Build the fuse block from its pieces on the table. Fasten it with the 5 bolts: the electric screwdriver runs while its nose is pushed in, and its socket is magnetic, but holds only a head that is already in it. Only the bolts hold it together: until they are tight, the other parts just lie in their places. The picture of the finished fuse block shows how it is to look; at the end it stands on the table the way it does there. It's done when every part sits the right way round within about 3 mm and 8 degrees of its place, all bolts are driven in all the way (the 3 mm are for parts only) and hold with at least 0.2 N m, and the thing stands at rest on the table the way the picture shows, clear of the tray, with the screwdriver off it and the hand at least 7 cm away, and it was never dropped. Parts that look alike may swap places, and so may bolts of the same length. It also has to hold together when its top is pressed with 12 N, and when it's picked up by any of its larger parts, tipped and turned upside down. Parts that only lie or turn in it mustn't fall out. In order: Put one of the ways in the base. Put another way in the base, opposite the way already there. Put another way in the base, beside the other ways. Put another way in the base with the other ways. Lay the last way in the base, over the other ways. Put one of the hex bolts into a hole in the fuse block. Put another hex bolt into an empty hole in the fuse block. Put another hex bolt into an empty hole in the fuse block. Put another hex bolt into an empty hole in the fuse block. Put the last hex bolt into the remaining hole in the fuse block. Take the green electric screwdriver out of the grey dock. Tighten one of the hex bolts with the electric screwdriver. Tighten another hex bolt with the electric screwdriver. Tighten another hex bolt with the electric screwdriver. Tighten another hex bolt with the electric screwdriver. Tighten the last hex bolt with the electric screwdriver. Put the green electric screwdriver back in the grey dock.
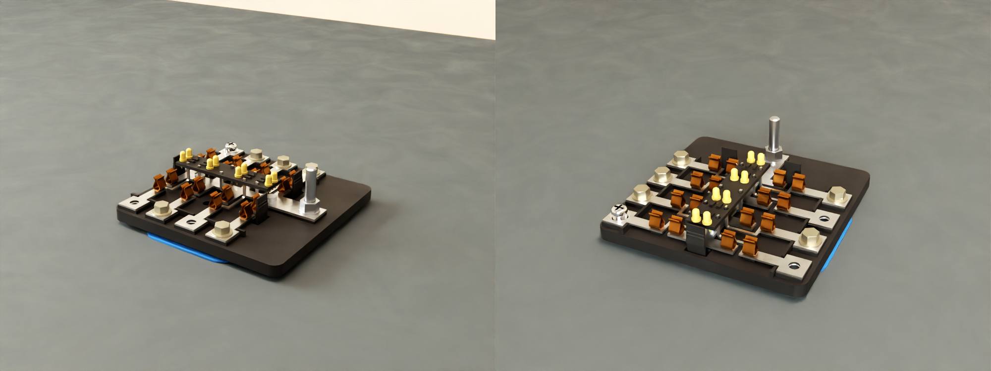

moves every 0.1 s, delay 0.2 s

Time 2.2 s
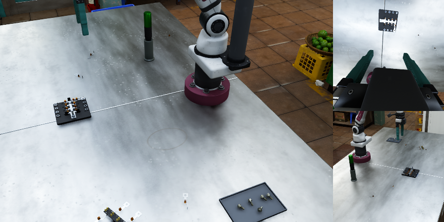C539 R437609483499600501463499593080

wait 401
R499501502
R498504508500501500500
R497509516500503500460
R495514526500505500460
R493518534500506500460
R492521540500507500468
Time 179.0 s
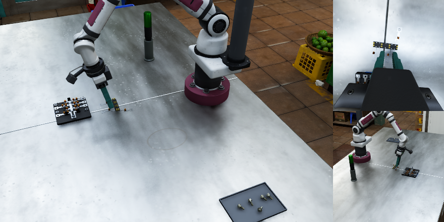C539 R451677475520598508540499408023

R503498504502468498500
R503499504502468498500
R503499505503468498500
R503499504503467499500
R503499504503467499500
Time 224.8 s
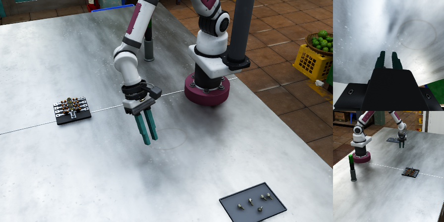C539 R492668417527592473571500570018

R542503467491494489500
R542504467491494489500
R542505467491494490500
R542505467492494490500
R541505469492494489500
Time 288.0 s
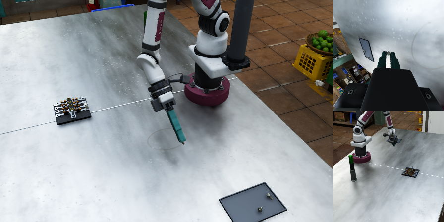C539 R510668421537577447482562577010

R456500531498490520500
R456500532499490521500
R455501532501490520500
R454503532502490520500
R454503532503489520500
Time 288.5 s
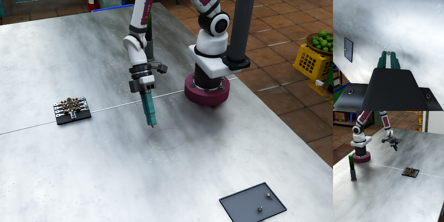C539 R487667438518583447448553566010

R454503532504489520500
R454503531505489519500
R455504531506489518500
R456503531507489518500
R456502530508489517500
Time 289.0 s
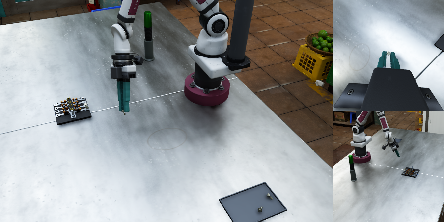C539 R464668455499588453421528555010

R455503530509488516500
R454505531510488516500
R456507532510489515500
R459509530510490514500
R466510524509492511500
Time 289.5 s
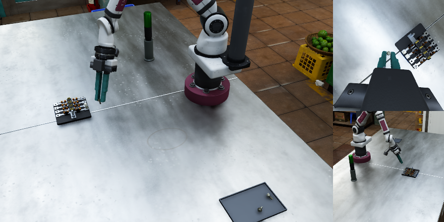C539 R441670472482591463407497537010

R475511518507494508500
R486510510505496505500
R494508504
R497505501
R499502501
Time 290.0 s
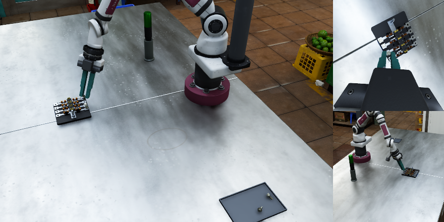C539 R427675483472592472405478522010

hold
R500500500
hold
hold
hold
hold
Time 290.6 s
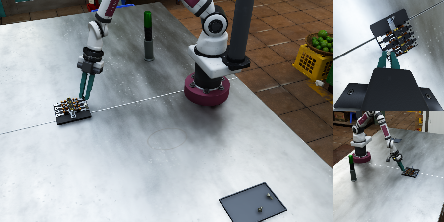C539 R426677484471592473405477521010

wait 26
R500501500501500500500
R500502499502500501500
R500502499502499501500
hold
R500501500501500500500
hold
R500500500
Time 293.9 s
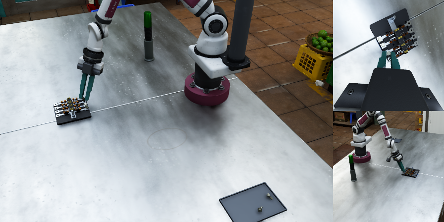C539 R426677483471592475405475520010

hold
hold
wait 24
R500502500
R500504500
R500504500
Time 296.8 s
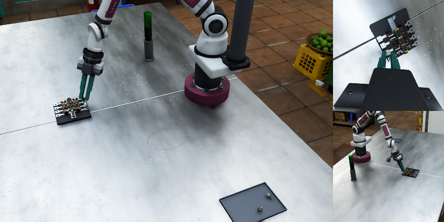C539 R426677483471593476405475520010

hold
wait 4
R500501500
R500502500500500500514
R500501500500500500505
hold
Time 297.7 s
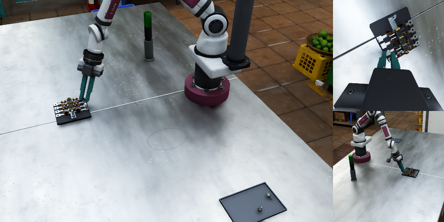C539 R426679483471593476405475520010

hold
hold
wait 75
R500497500
R501493500
R504488498500498500500
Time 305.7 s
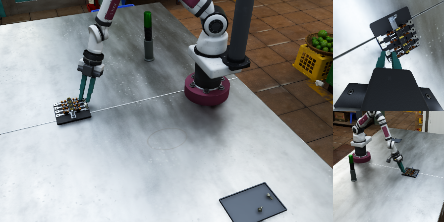C539 R426679484471593476405475520015

R508485494500495500500
R516485487501491499500
R526488479501486498500
R534492473501481498500
R539495469500478498500
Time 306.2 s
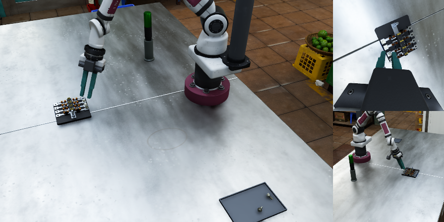C539 R430673481473593474404475513015

R540496468501477497500
R540496467501477497500
R541498467501477497500
R541499468501477497500
R541498468501477498500
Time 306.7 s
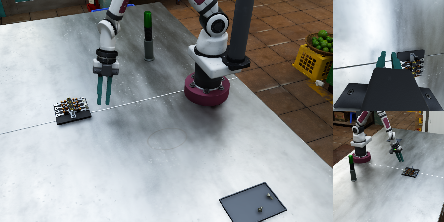C539 R449669464487594469405479476015

R541498467501477498500
R541498466501477498500
R542499467501477498500
R541499468501477498500
R540499468502477498500
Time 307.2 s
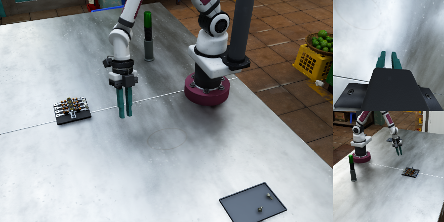C539 R470669446502596471423483439015

R539500468502477499500
R539501469501477499500
R539502469501478499500
R539502469501478499500
R539502469501478499500
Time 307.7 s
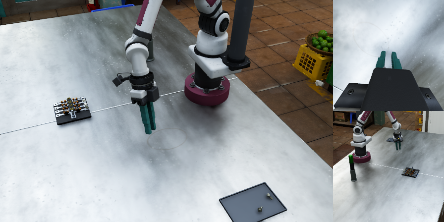C539 R491669429514597479454487412015

R538502468501478499500
R537502468501478499500
R537502467501478500500
R538502467501478500500
R539502467501479500500
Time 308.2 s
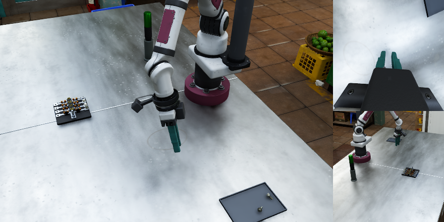C539 R510670412520597490493491401015

R539503467501479500500
R539504468500478500500
R538505469500478501500
R538505469500479501500
R539506469500479501500
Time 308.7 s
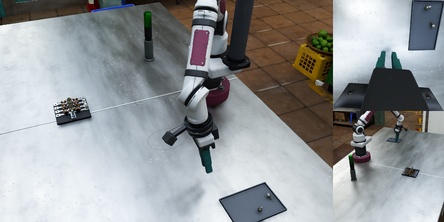C539 R530671394520598502532495405015

R538506469500479501500
R536507472500480500500
R533508475499482500500
R528509478499485500500
R522509482499488500500
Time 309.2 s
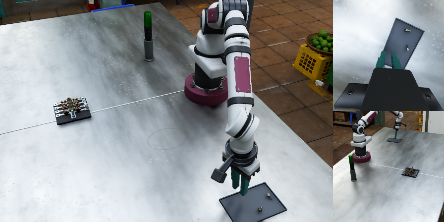C539 R549674378514598512566499425015

R515509488499492500500
R508507492499496500500
R504504496499498500500
hold
hold
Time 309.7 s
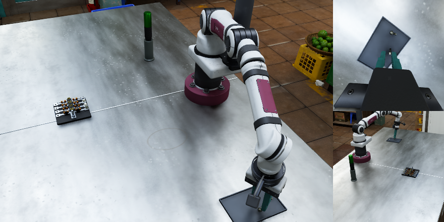C539 R559678370511598514579500438015

hold
hold
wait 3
R500504500
R499508500500501500500
R499510500
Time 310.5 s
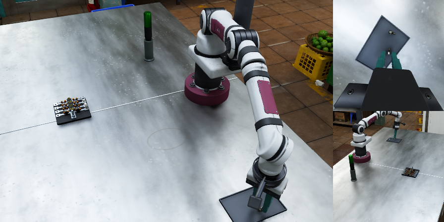C539 R560678370511599513579500439015

R500509499
hold
R500502500
R500500500500500500484
hold
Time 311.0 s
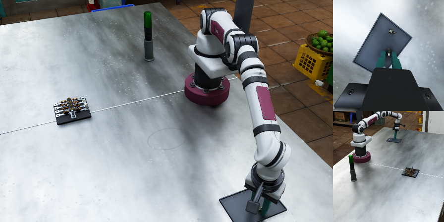C539 R559682370511599513579500438015

R500500500
hold
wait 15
R500498500
R500495500
R498490501500501501500
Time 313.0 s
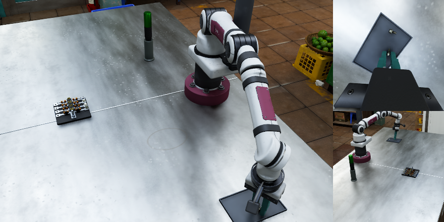C539 R559682370511599513579500438011

R493486505501503503500
R484484511502507507500
R473484517503511512500
R464486523504514517500
R458489527504516520500
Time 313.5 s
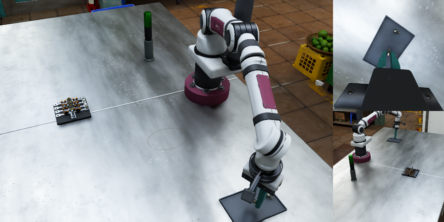C539 R555676373505599514574506433011

R455490529504516521500
R454490529504516521500
R454490529504516521500
R455490529503515521500
R456491529502513521500
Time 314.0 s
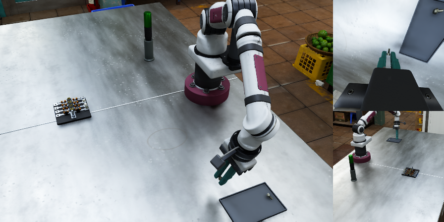C539 R532670387477595522545530416011

R455492529502513521500
R455493528502512520500
R454494528502511519500
R455495528501509519500
R456495528500508518500
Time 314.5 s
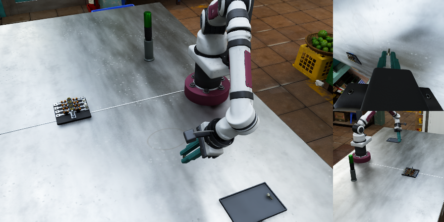C539 R509666403453582533511543410011

R457496528500507517500
R456497529500506517500
R455498529500505516500
R455499528500504515500
R456500527499504514500
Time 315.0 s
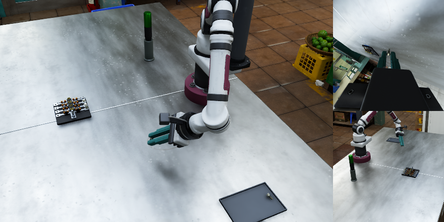C539 R486664418435565541486542410011

R456500527498503513500
R457501527498501513500
R458501527498500512500
R458501527498500510500
R458502528497500509500
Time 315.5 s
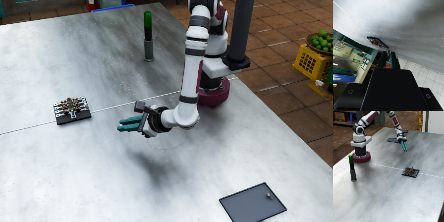C539 R463664433424550543472535411011

R458502528497499509500
R457501527496498508500
R457502525496498506500
R458504525496498505500
R458505526495498505500
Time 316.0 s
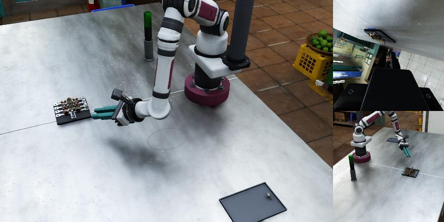C539 R441665449418541539469525408011

R458506526495497504500
R458507526495497502500
R458508527494497501500
R459509527493497501500
R462509524493497500500
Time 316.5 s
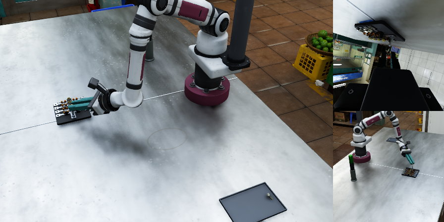C539 R419668463414539533471516406011

R468509520495498500500
R477511515496498500500
R486511509
R494509504
R498506500499500500500
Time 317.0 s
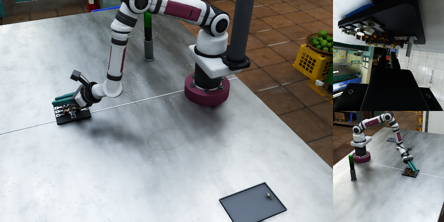C539 R403673474413542526474506404011

R499502500
hold
hold
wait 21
R501501500501500500500
R501502499502500501500
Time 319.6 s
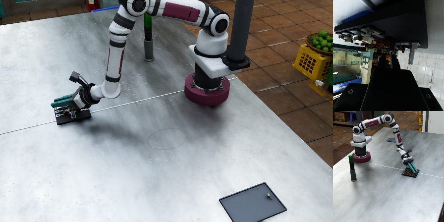C539 R402675474413542525474505403011

R500502499
R500502499501499501500
hold
hold
hold
